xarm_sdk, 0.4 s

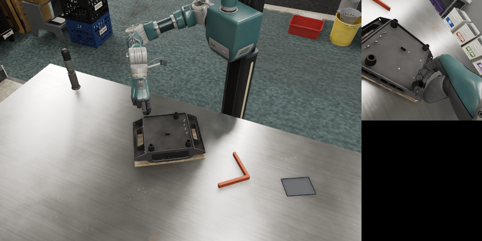R 549 65 134, -1 0 -100, 50 86 0, 13, tips 16 32 124, 24 59 125, 6 61 125, -10 42 57, -22 41 52. Base. Camera 1004 898 1010, -43 -56 -71, -80 60 1
arm.set_servo_cartesian([549.0, 65.4, 133.7, -180.0, -0.3, 149.8])
arm.set_gripper_position(114)
arm.move_thumb(15.6, 32.2, 124.2)
arm.move_index(23.6, 59.3, 125.1)
arm.move_middle(6.1, 61.0, 125.2)
arm.move_ring(-10.5, 42.0, 57.3)
arm.move_little(-21.8, 41.3, 52.2)
base.move(0.0, 0.0, 0.0)

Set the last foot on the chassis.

arm.set_servo_cartesian([549.5, 73.6, 119.8, -180.2, -0.3, 149.7])
arm.set_gripper_position(0)
arm.move_thumb(15.6, 38.2, 122.7)
arm.move_index(22.7, 58.5, 124.8)
arm.move_middle(5.9, 56.2, 123.3)
arm.move_ring(-10.7, 42.2, 57.0)
arm.move_little(-21.2, 40.4, 53.0)
base.move(-0.1, 0.0, 0.0)
